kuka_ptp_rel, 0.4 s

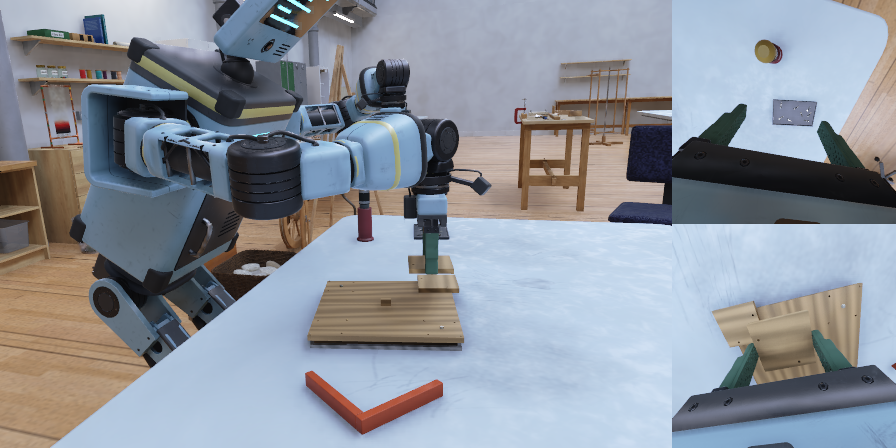R joints 112 31 -80 90 -98 95 48, 558 -151 103, 0 0 -100, 19 -98 0, 74. L joints 113 71 -59 123 102 -111 53, 399 346 233, 0 1 -100, 1 100 1, 100. Torso joints 355. Base. Camera 664 -1004 385, -30 92 -24, 95 30 -4

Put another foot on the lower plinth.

R: PTP_REL {A1 -0.01, A2 -0.10, A3 -0.02, A4 -0.17, A5 -0.01, A6 -0.01, A7 -0.08}
R: GRIP(63.6)
L: PTP_REL {A1 -0.04, A2 -0.03, A3 -0.03, A4 -0.12, A5 -0.07, A6 0.02, A7 -0.11}
SET_base({forward 9.0, left -58.9, turn_left 0.00})
